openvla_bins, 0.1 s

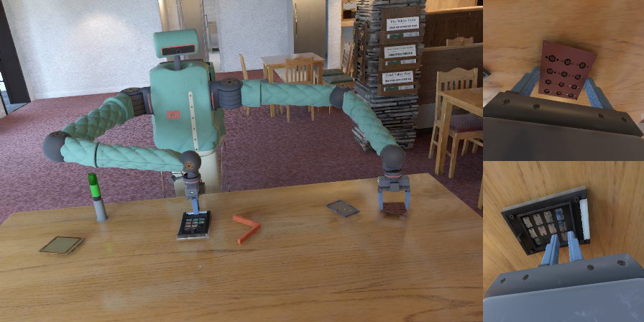R -181 195 1570, 8 92 38, 0 -38 92, 18. L 606 178 1554, 13 95 28, 96 -5 -27, 86. Base. Camera 828, -8 -92 -38

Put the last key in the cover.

124 126 127 128 128 128 42 128 126 127 128 128 128 187 128 128 128
